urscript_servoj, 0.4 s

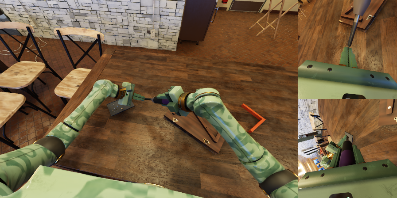R joints 31 21 -44 116 58 -79 -71, 460 7 962, 44 63 -64, -30 -57 -76, 33. L joints 26 22 -22 87 87 -73 105, 528 116 866, 33 -72 -61, -85 6 -53, 2. Torso joints 367. Base. Camera 130 12 1395, 60 10 -79, 16 -99 0
servoj([0.5479, 0.3719, -0.7694, 2.0303, 1.0105, -1.3716, -1.2447]) # right
rq_move(179) # right
servoj([0.4461, 0.3833, -0.3832, 1.5160, 1.5207, -1.2795, 1.8391]) # left
rq_move(251) # left
set_torso([0.367])
set_base([0.000, 0.000, 0.0000])

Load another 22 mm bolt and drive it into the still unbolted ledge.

servoj([0.5472, 0.3732, -0.7682, 2.0338, 1.0105, -1.3707, -1.2443]) # right
rq_move(203) # right
servoj([0.4914, 0.3895, -0.4158, 1.4966, 1.5537, -1.3434, 1.8748]) # left
rq_move(255) # left
